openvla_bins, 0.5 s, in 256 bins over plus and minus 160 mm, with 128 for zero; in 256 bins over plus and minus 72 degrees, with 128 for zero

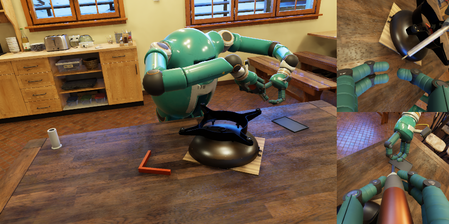R 388 -97 1071, 63 36 69, 76 -10 -64, 18, tips 0 -19 146, 12 16 146, -12 18 147. L 484 -51 1172, -51 85 -11, -85 -52 -5, 13, tips 0 15 129, 12 -14 131, -12 -14 130. Base. Camera 614, -8 -91 -41

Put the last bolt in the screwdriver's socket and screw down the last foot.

133 94 126 135 144 179 6 128 128 128 128 128 128 128 128 128 167 79 142 144 135 110 26 128 128 128 128 128 128 128 128 128 128 128 128
